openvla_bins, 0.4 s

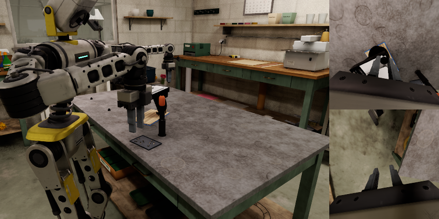R -86 51 737, -1 95 33, 48 -28 83, 30. L 28 -201 1633, 1 94 33, 36 30 -88, 22. Base. Camera 1336, 0 -95 -32

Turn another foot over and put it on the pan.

128 128 128 128 128 128 70 127 133 130 128 128 128 26 128 128 128
